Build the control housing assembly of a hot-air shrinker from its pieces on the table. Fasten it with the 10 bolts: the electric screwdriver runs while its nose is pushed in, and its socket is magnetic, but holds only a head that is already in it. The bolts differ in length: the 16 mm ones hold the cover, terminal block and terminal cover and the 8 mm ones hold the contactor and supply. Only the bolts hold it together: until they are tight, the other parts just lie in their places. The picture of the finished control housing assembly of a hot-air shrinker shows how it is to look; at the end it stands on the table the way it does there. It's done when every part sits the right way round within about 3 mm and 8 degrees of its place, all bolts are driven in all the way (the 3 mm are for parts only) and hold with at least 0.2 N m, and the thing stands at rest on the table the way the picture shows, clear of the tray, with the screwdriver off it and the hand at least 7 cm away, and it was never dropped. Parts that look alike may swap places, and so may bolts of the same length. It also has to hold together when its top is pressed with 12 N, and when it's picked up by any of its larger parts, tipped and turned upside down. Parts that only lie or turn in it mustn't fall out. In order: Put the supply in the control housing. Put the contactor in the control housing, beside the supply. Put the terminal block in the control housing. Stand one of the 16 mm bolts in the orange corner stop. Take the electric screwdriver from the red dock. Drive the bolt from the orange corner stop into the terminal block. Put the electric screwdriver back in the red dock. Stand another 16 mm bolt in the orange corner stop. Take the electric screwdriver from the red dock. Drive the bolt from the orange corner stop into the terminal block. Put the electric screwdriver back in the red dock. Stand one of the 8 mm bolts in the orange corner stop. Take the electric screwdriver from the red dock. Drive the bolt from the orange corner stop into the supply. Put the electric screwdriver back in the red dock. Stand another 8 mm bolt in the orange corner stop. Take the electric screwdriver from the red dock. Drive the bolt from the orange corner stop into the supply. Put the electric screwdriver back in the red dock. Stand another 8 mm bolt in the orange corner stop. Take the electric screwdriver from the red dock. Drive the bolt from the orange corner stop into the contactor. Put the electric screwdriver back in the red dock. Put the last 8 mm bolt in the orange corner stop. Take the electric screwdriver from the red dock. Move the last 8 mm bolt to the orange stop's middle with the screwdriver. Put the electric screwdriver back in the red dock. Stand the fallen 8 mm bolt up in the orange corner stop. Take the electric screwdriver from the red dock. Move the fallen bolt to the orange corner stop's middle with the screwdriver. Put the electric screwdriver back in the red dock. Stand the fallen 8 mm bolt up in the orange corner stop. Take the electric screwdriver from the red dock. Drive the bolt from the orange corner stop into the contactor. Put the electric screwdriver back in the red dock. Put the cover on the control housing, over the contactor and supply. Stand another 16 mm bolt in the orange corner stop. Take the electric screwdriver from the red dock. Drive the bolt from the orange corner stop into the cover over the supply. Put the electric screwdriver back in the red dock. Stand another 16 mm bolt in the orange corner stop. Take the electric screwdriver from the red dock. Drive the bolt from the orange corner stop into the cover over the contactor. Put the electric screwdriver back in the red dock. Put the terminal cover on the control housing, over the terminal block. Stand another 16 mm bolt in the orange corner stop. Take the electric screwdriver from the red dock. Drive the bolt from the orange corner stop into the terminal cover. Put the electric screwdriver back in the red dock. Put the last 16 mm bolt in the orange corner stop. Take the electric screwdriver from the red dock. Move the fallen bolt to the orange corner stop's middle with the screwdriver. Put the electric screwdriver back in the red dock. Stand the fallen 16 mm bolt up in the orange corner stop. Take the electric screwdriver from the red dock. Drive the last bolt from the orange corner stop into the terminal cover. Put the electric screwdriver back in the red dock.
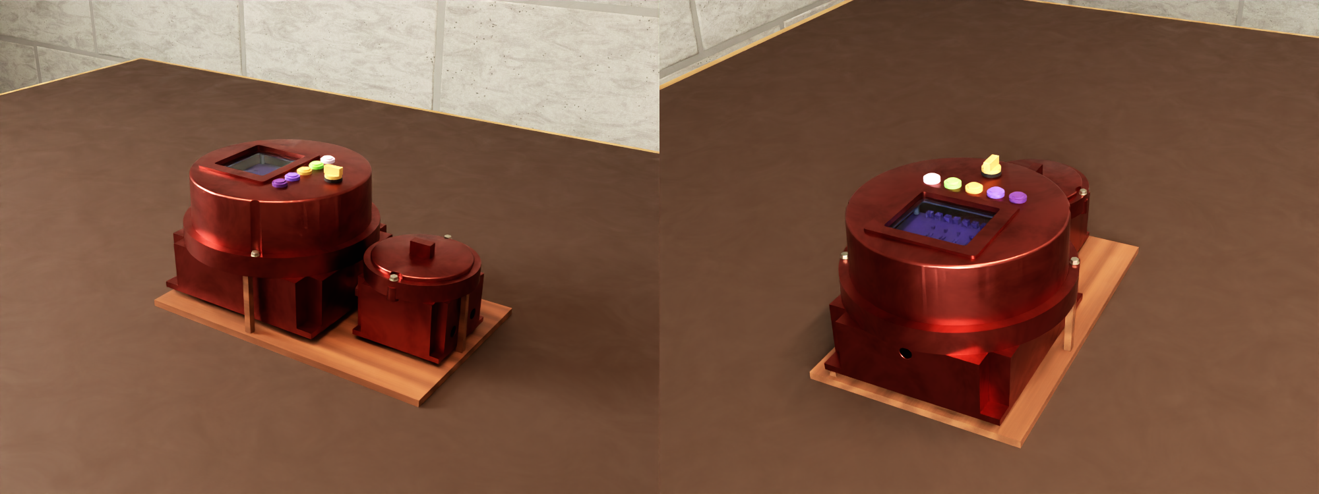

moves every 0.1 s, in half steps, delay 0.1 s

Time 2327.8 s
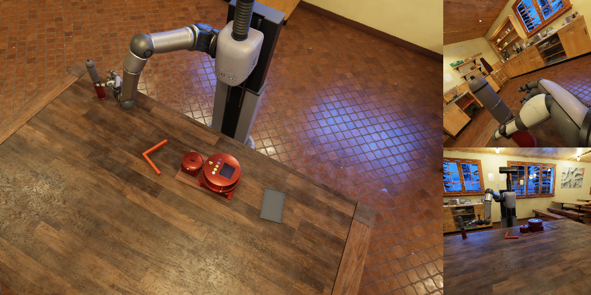C558 R387753491406514532532502595060t512490604i514588604m505539571r491534567e445681466

Rm500498494
Rm500499495
hold
hold
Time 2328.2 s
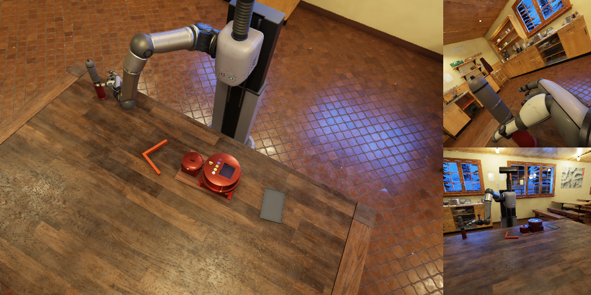C558 R387753491406514532532502595061t512490603i513589604m505536563r492534556e445681466

Rt500501500i500498501
R506494499t500508501i500489498
R513488494t500511498i500483491
R527480486t500514492i500486488
R540470477t500513487i501490489
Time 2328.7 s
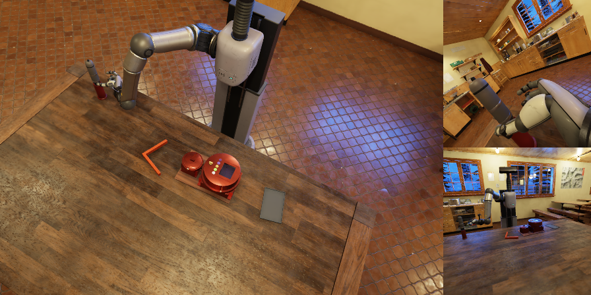C558 R388752490406513532532502595043t513499603i513574599m505536562r492534556e446681466

R549464472t500510489i501490495e520462495
R550460471t501510493i501490498
R544464475t501509497i501489499
R535470481t501511499i501489500
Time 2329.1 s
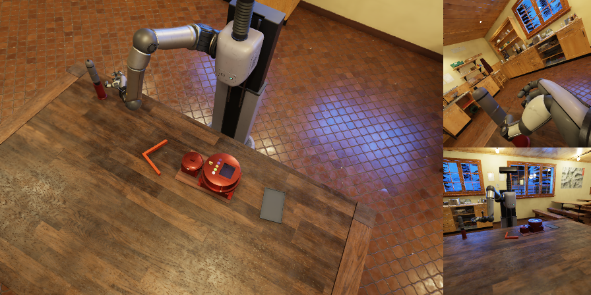C558 R396746485406514531532502595024t513513591i514562592m505536562r492534556e449674465

R523480488t501510500i501495500
R513490494i501495500
Rt500505500
Rt500499499i500497499
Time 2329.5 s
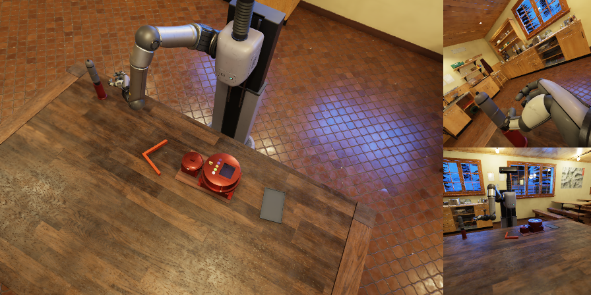C558 R399743483406514531532502595009t514524591i515554592m505536562r492534556e452671464

Rt500503497i501491496m500500498r500500498
Rt501510494i502486492m500500497r500500497
Rt502514493i503486492
Rt501511496i500493497m500500497r500500498
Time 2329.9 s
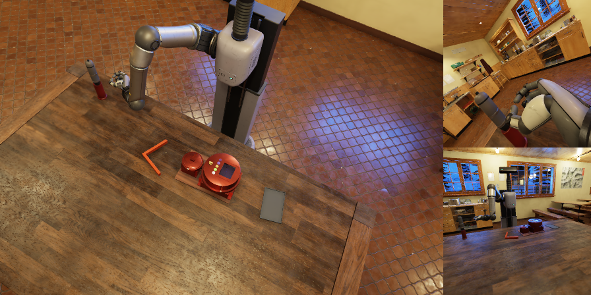C558 R399743483406514532532502595000t515530587i518542586m505536560r492534554e452671464

Rt500496503i498511506m500500503r500500502
hold
Rt500495503i498509504m500500503
Rt500497502
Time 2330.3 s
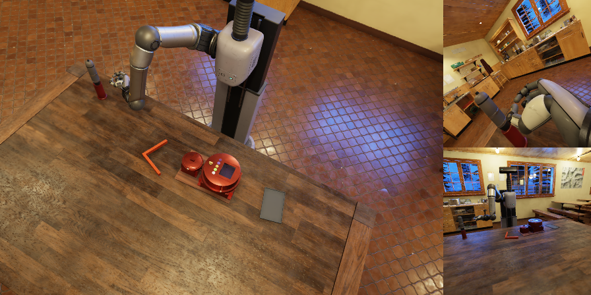C558 R399743483406514532532502595001t515529589i516550591m505536562r492534555e452671464

hold
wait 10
R506500501497502499500
R512508504488508500500
R523520507477516500500e501494502
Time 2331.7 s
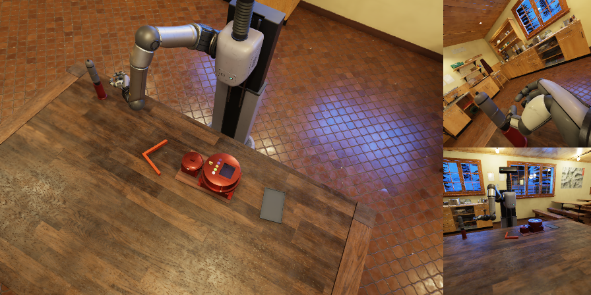C558 R399743483406514532532502595004t515527590i515552592m505536562r492534555e452671464

R535532507463526502500e506492499
R552544503449536501500e511488498
R565556495438546503500e508484502
R579564484426558506500e508482502
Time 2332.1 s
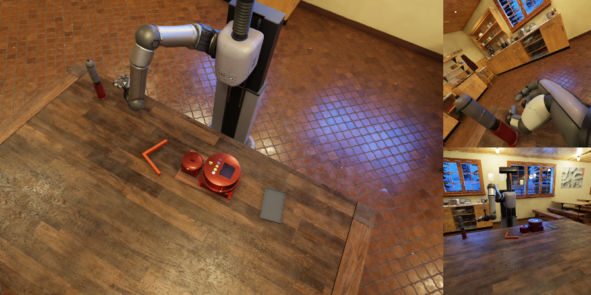C558 R405749484411520541545521587004t515527590i515552592m505536562r492534555e453669464

R590570463419570510500e511480503
R597570440414580513500e512478504
R600564414412590517500e512476504
R595554392411600520500e513474506
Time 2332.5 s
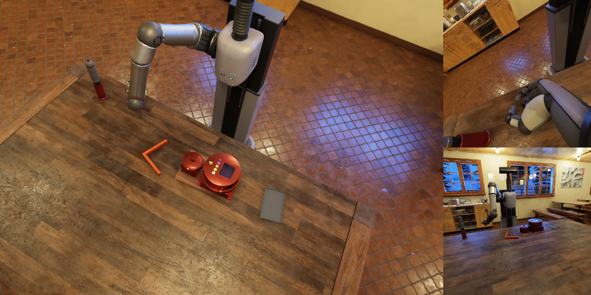C558 R421762479430539559569557544004t515527590i515552592m505536562r492534555e455666464

R582542371411608520500e513474506
R566526356416610519500e512476509
R547508351422612518500e512476509
R528494356430608515500
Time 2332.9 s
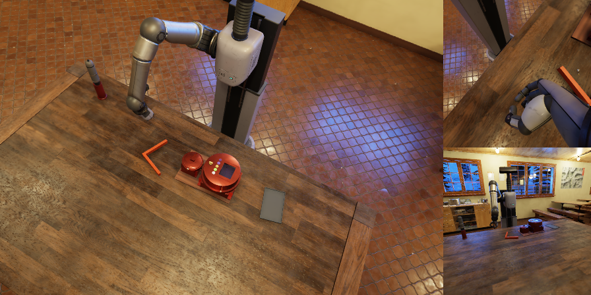C558 R436771458464567565562569464004t515527590i515552592m505536562r492534555e458662464

R511480366436602514500e511480510
R498474383444594509500
R489470403453582508500e510484505
R485470427463566504500
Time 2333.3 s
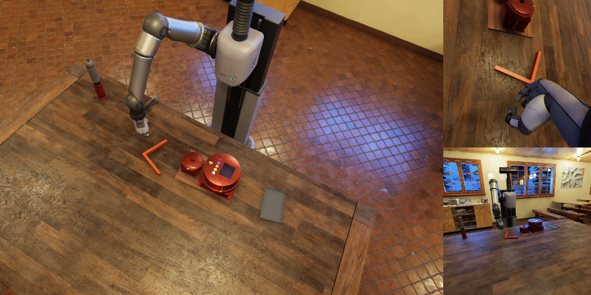C558 R440770433494588547514548413004t515527590i515552592m505536562r492534555e460658465

R486474447472550504500
R492482468482532502500
R495492484491516501500
hold
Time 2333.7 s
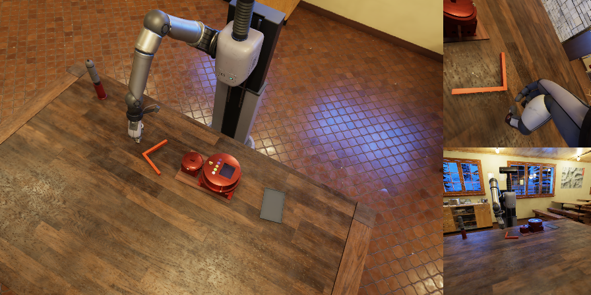C558 R437765421505595530481531407004t515527590i515552592m505536562r492534555e461656466

R502498499498502501500
hold
hold
hold
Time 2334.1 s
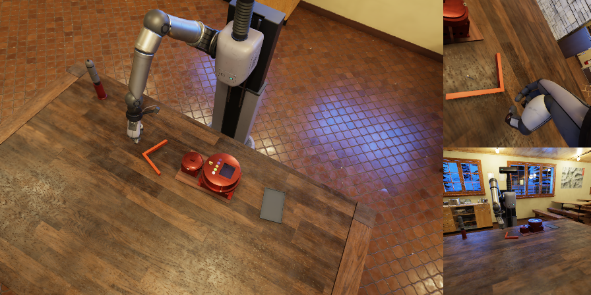C558 R437765421505596528479529407004t515527590i515552592m505536562r492534555e461656466

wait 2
R505498492497504499500
R511496479490514499500
R518494461483528499500
R526490446475542497500
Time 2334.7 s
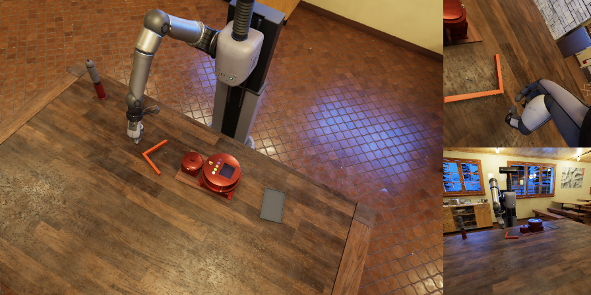C558 R438765419507596526476527407004t515527590i515552592m505536562r492534555e461656466

R532484433468556494500
R534476425461568491500
R535468424457580487500
R536462428453592485500
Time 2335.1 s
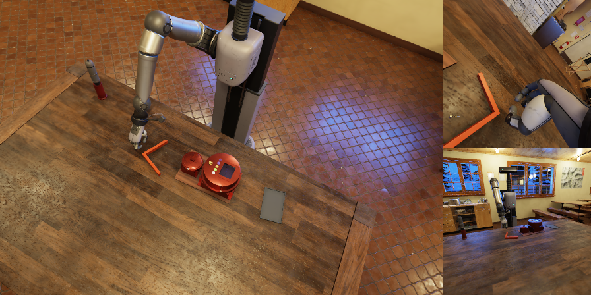C558 R442763407514599505448512416004t515527590i515552592m505536562r492534555e462656465

R530458439451602481500e498504497
R520460452451610481500e494512494
R501470467456620482500e491526485
R483492487469626484500e492542472
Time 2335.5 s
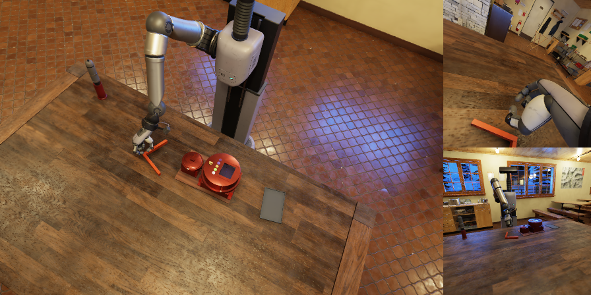C558 R447756394515593466408500460004t515527590i515552592m505536562r492534555e462657464

R476518508485626483500e491556463
R484542531500622481500e492566460
R503554550512614478500
R526558564524606474500e493570466
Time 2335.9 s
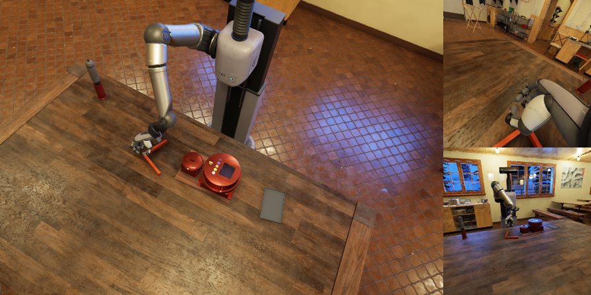C558 R443757393490586451407509535004t515527590i515552592m505536562r492534555e461666459

R548552569531596471500
R564544569535586469500
R571534562537574468500
R572522552535560469500
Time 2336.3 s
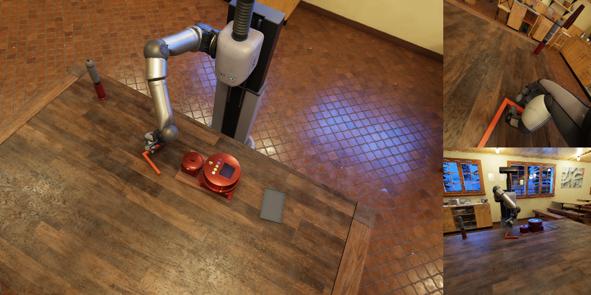C558 R449767405482595475447512584004t515527590i515552592m505536562r492534555e460677453

R566512542533548473500e496548490
R555506532526534477500
R539502521518524484500
R523500511511512491500
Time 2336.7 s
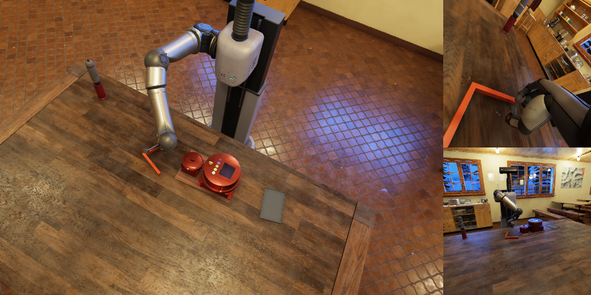C558 R462771414495600499479500598004t515527590i515552592m505536562r492534555e459686451

hold
hold
hold
hold
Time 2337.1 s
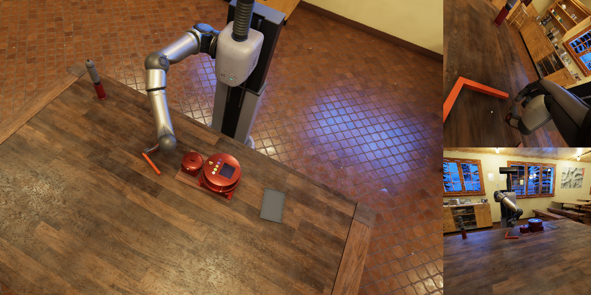C558 R465771415499600504484496599004t515527590i515552592m505536562r492534555e460688451

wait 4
R501500502
R500510500
R500522500
R503538501
R503548501
R503552501
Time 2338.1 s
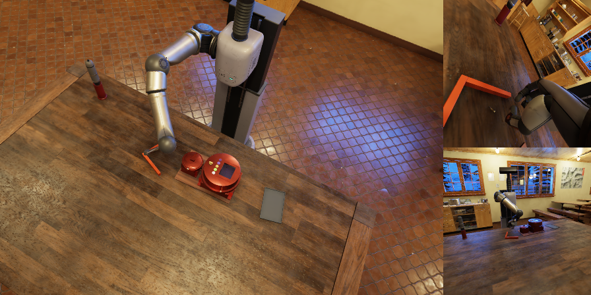C558 R464775415499600504484496599004t515527590i515552592m505536562r492534555e460690450

R502548499
R503540501
R503530501
hold
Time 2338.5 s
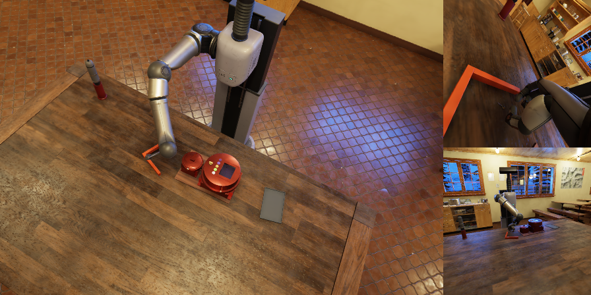C558 R464784415499600504484496599004t515527590i515552592m505536562r492534555e462697448

R501506502
hold
hold
hold
hold
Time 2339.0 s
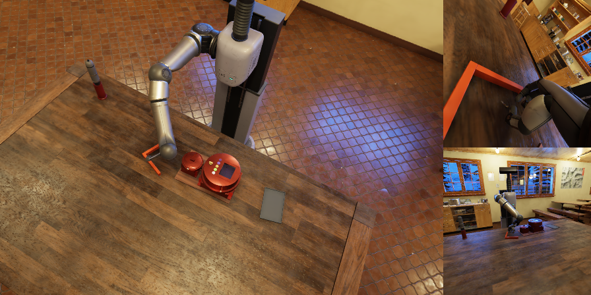C558 R464786415499600504484496599004t515527590i515552592m505536562r492534555e462698448

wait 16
R501500502500502500500
R500504500
R498510501
R497512499500502500500
R497512502500504500500
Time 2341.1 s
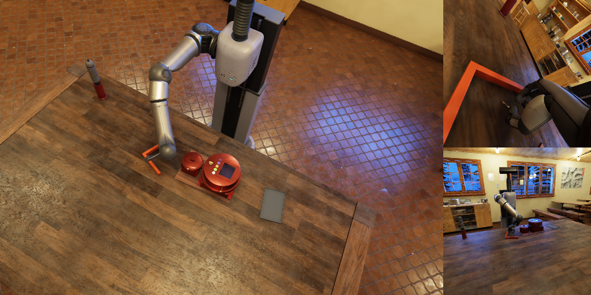C558 R464786415499600504485496599004t515527590i515552592m505536562r492534555e462699448

R497510499
R497510499
R500510500
R501512502
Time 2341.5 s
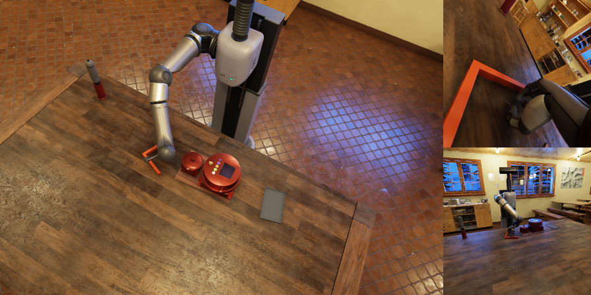C558 R463789415500600504487496599004t515527590i515552592m505536562r492534555e462701448

R501510502
R501508502
R501506502
R503504501
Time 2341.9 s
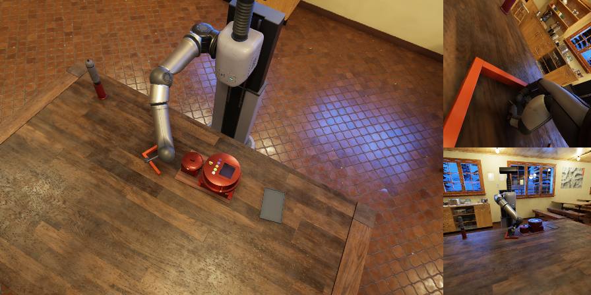C558 R463791415500600504487496599004t515527590i515552592m505536562r492534555e463703448

R503504501
R501504502
R501504502
R501498502
hold
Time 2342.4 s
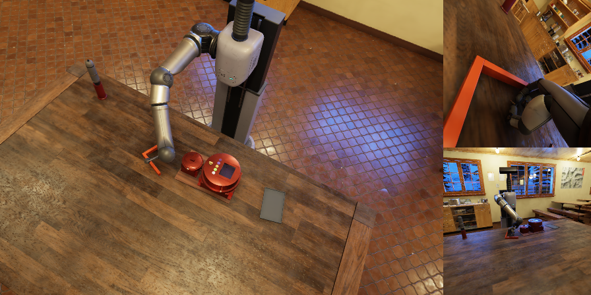C558 R463792415499600504486496599004t515527590i515552591m505536562r492534555e463703447

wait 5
Rt500502500
Ri500499500
R503500501
Rt500503499i500497499
R503502501t500505498i501496498m500500497r500500497
hold
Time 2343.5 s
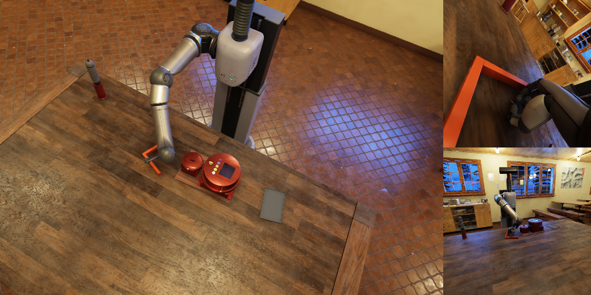C558 R463792415500600504486496599002t515529590i515551591m505536562r492534555e463703448

Ri500497499
Rt500502500i500498500m500500497r500500498
Rr500500498
Rm500500497r500500498
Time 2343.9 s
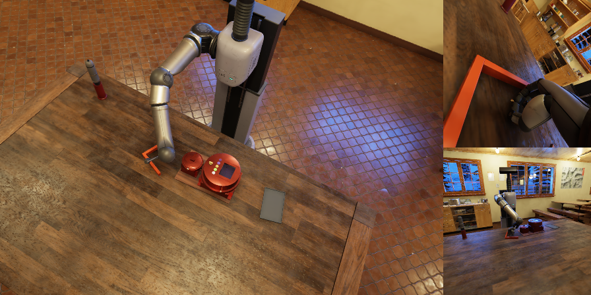C558 R463792415500600504486496599000t515533588i516547590m505536559r492534552e463704447

R500500500t500500501i500500501r500501498
Rm500501499
Rt500499501m500501501r500501501
Rm500500502r500500502
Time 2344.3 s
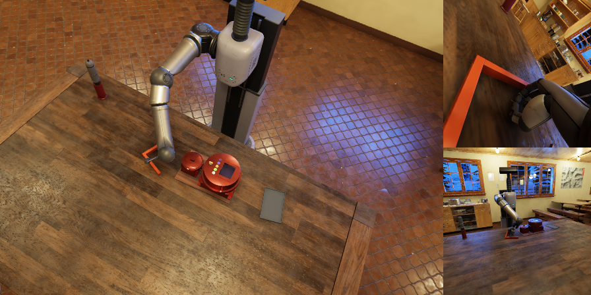C558 R463792415500600504486496599000t515534589i516547590m505536556r492534550e463704447

Ri500501501m500500502
Rt500498501m500499502r500499502
Rm500500504r500499503
Rt500497501i500502501m500500504r500499504
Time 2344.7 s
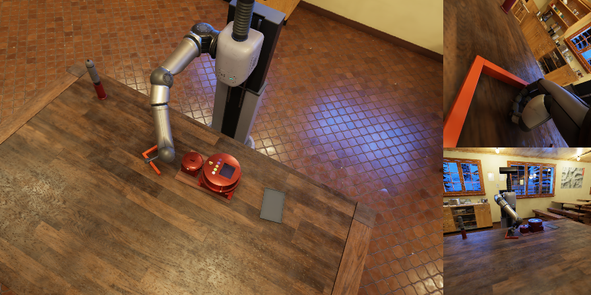C558 R463792415500600504486496599000t515533589i516547591m506537558r492534552e463704447

Ri499501501
Ri499502501
Rt500499501i500501501
R503500501i500501501
hold
Rt500502500i500498500r500500499
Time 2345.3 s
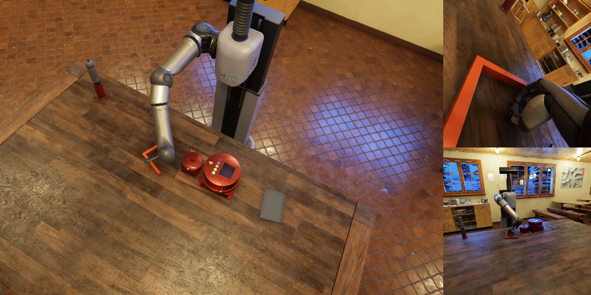C558 R463792415499600504486496599000t515532590i516547591m506536562r492533556e463704447

Rt500504498i500496498m500500497r500500497
hold
Rt500502499i500498499
R501500502m500500497r500500498
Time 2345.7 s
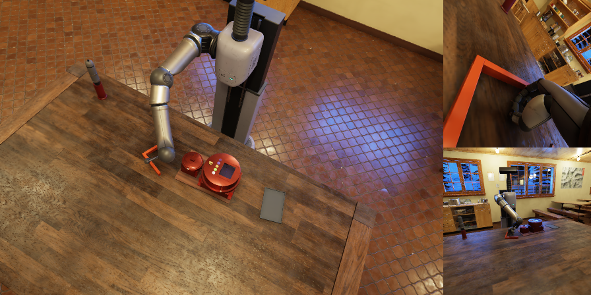C558 R463792415500600504486496599000t515534589i516545590m506537559r492533553e463704447

Rr500500498
Rm500500497r500500498
Rr500501498
hold
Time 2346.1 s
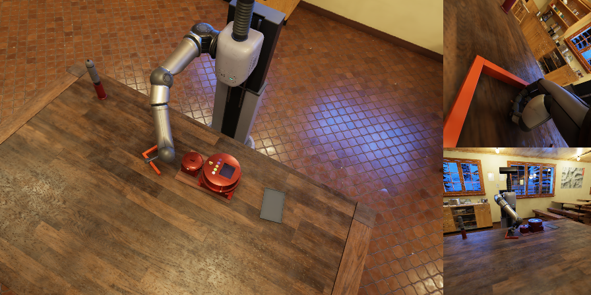C558 R463792415500600504486496599000t515534589i516545590m506537556r492534551e463704447

hold
Rm500501499r499501499
hold
hold
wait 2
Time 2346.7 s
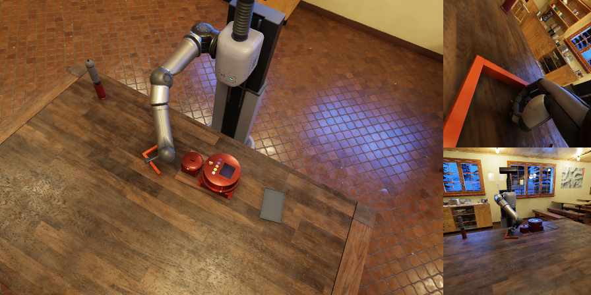C558 R463792415500600504486496599000t515534589i516545590m506538555r491535549e463704447

Re481526514
hold
hold
hold
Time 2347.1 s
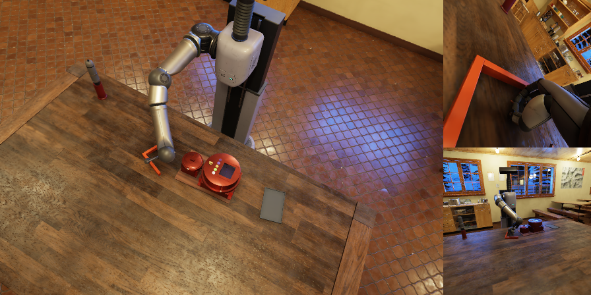C558 R463792415500600504486496599000t515534589i516545590m506538555r491535549e461706449

R502494499
R500486500
R501476502
R501468502t500501500
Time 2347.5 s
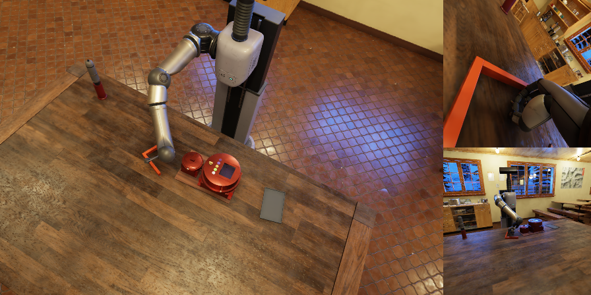C558 R463791415500600504486496599000t515534589i516545590m506538555r491535549e460706450

R503464501i500499500
R502466499m500500501
R502478499500502500500
Ri500498499
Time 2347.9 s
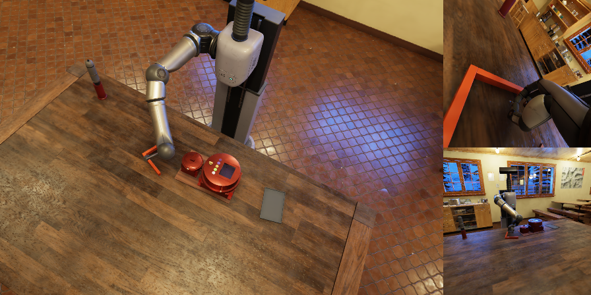C558 R463785415499600504486496599000t515534589i516545591m506538555r491535549e459702450

Rr500500501
hold
hold
Rm500499501
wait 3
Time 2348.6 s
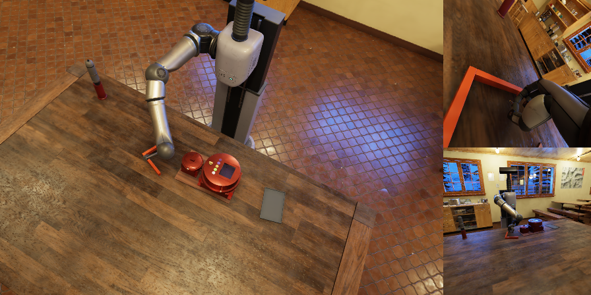C558 R463785415500600504487496599000t515534589i516545591m506537557r491535550e458701450

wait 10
Rt501501500
hold
hold
hold
hold
